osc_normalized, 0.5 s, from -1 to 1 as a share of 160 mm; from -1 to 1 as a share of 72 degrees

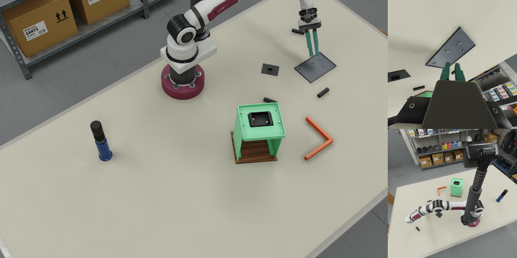R 234 481 821, 62 -17 -77, 67 62 40, 12. Camera 899 -643 2135, -43 33 -84, 61 79 0

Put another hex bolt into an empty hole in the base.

[-0.010, 0.016, -0.122, -0.256, -0.063, 0.406, 0.70]
